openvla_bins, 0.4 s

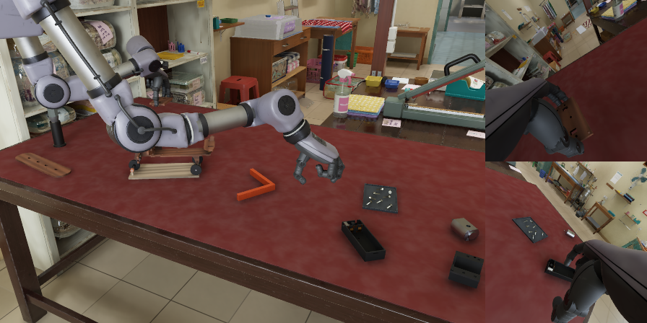R 187 50 1006, 1 90 43, 100 1 -4, 40, tips 16 9 117, 24 83 118, 5 44 74, -11 40 66, -27 38 59. L -299 -229 1508, -2 90 43, -21 41 -89, 77, tips 16 -2 125, 25 -93 126, 5 -93 125, -12 -43 56, -28 -40 51. Base. Camera 1391, -1 -90 -43

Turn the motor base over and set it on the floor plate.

128 128 128 128 128 128 105 128 128 128 128 128 128 128 128 128 128 128 128 128 128 128 128 128 128 128 128 128 164 127 128 128 128 128 128 128 128 128 128 128 128 128 128 128 134 46 149
